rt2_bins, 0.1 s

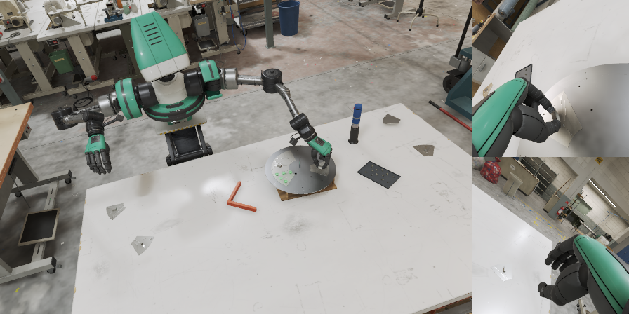R 528 -301 268, 42 0 -91, 91 0 42, 31, tips 15 24 124, 21 70 125, 4 69 125, -12 71 122, -28 73 109. L 629 549 67, 2 1 -100, -73 -69 -2, 3, tips 15 -34 124, 16 -59 125, 7 -45 62, -10 -43 56, -22 -42 51. Base. Camera 1568 54 1064, -75 11 -66, 25 96 -13

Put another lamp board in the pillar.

0 128 128 128 128 128 128 174 128 128 128 128 128 128 128 128 128 128 128 128 128 128 128 128 128 128 128 128 128 255 127 132 130 127 124 130 128 128 128 128 128 128 128 128 128 128 128 128
